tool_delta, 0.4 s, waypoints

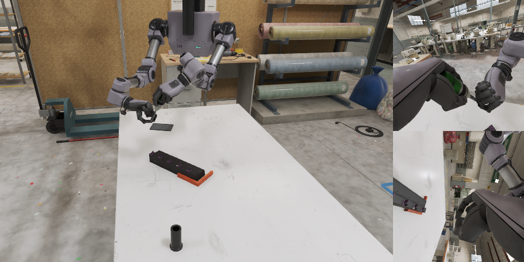R -211 563 1200, 46 52 -72, 89 -19 42, 0, tips 16 41 108, 21 52 109, 5 45 63, -12 43 57, -28 40 51. L -161 451 1183, -44 88 18, 68 19 71, 29, tips 15 -24 124, 22 -68 125, 5 -68 125, -12 -43 56, -28 -40 51. Base. Camera 831, 1 45 89, 100 -2 0

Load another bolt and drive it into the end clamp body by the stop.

R500500500t501506497i500495497m500500500r500500500l500500500 L501499496500500500485t504470490i500514496m499514494r500500500l500500500 B500500500
